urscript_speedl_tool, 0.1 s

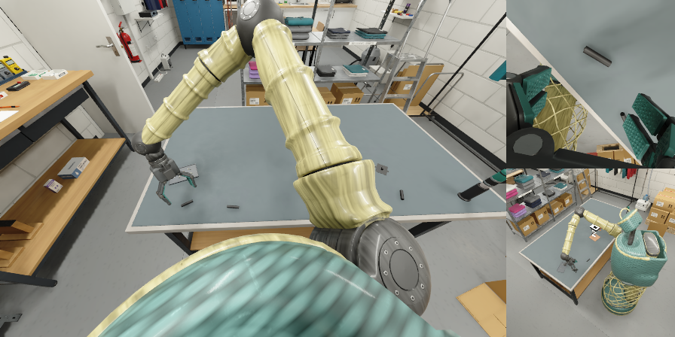R -296 592 375, 28 92 -27, 70 0 71, 102. Base. Head -35 49. Camera 695, 0 76 65, 100 0 0

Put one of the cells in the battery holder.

speedl(in_tool([0.051, -0.030, 0.072, -0.46, -0.11, -0.95]), a=5)
rq_move(28)
set_base([0.000, 0.000, 0.00])
set_head([0.00, 0.00])
